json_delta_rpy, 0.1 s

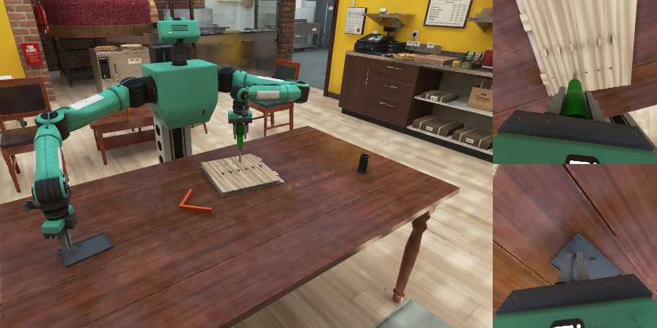R 598 -679 36, 0 0 -100, -85 53 0, 8. L 376 140 161, 0 0 -100, -51 -86 0, 37. Base. Camera 1598 -678 747, -73 51 -45, 57 82 1

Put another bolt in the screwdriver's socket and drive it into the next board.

{"right": {"position": {"x": -0.8, "y": -0.1, "z": -5.1}, "rotation": {"roll": 0.0, "pitch": 0.0, "yaw": 0.2}, "grip": 0.08}, "left": {"grip": 0.00}}
